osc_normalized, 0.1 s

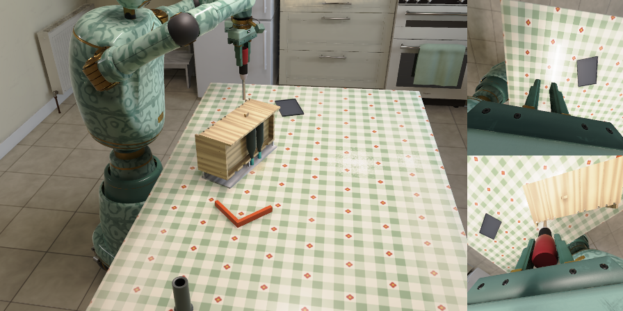R 483 14 1103, -1 0 -100, -40 -92 0, 36. L 398 376 1013, 0 0 -100, 100 -9 0, 20. Base. Camera 793 -1544 1723, -19 82 -54, 98 20 -4

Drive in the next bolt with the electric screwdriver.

[0.004, 0.016, -0.007, 0.000, 0.000, 0.000, 0.52, 0.000, 0.000, 0.000, 0.000, 0.000, 0.000, 0.64, 0.000, 0.000, 0.000]
